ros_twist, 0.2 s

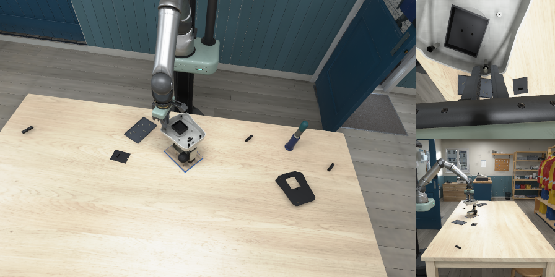R 598 9 981, -1 0 -100, 96 -28 -1, 15. Base. Camera 1219 159 1788, -57 4 -82, -7 99 9

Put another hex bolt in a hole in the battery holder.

twist: {linear: {x: 0.000, y: 0.000, z: 0.000}, angular: {x: 0.00, y: 0.00, z: 0.04}}
gripper: {position: 0.011}
cmd_vel: {linear: {x: 0.000, y: 0.000}, angular: {z: 0.00}}
